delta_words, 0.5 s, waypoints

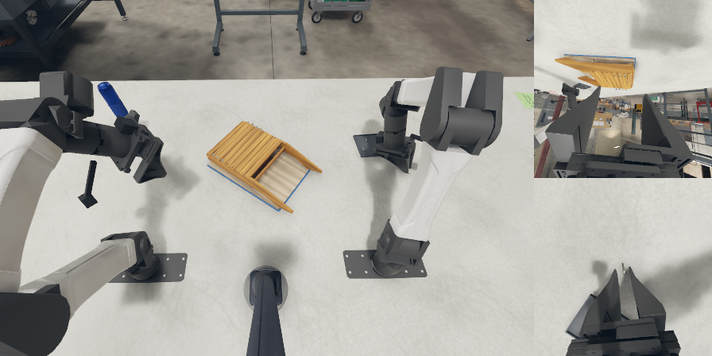R 438 614 439, 29 93 -24, -63 -1 -77, 20. L -263 452 332, 47 75 46, -67 -3 74, 70. Camera 1392, 0 84 55, 100 0 0

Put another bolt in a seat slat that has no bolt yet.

R down 4 near 1 tipnear 1 close 20 L right 0
